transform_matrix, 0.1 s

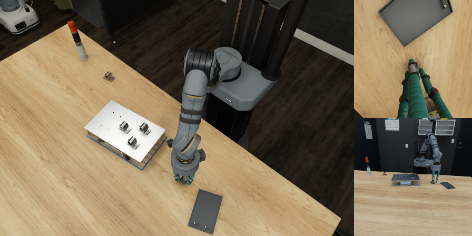R 526 171 25, 0 0 -100, 86 51 0, 34. Base. Camera 866 438 1080, -42 -38 -83, -67 74 0
matrix: -0.511 0.859 -0.002 0.526 0.859 0.511 -0.003 0.171 -0.001 -0.003 -1.000 0.025; gripper: 0.034
base: 0.000 0.000 0.000

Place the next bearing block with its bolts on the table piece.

matrix: -0.511 0.859 0.000 0.526 0.859 0.511 -0.002 0.171 -0.002 -0.002 -1.000 0.029; gripper: 0.024
